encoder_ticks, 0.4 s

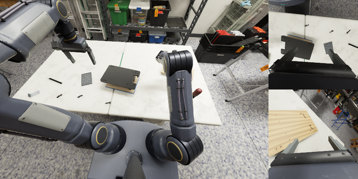R joints -27 61 -36 71 -46 65 69, 605 -309 136, 9 -78 -62, -66 -51 55, 108. L joints 1 5 1 82 -20 93 -1, 403 323 356, 0 0 -100, 0 100 0, 110. Torso joints 455. Base. Camera 41 7 694, 52 5 -85, 10 -100 0
1741,2739,1641,2858,1520,2792,2833,108,2056,2104,2060,2977,1819,3110,2038,110,455,0,0,2048

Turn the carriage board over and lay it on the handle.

1652,2802,1609,2924,1380,2739,2796,108,2056,2104,2060,2977,1819,3109,2038,110,455,0,0,2048
